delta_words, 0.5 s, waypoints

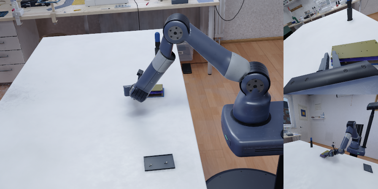R -107 844 1498, -18 39 90, 98 4 17, 13. Base. Camera 900, -4 51 86, 100 8 0

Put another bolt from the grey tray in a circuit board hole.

R right 28 up 16 near 176 tipnear 25 cw 14 tipleft 12 close 1 B500500500
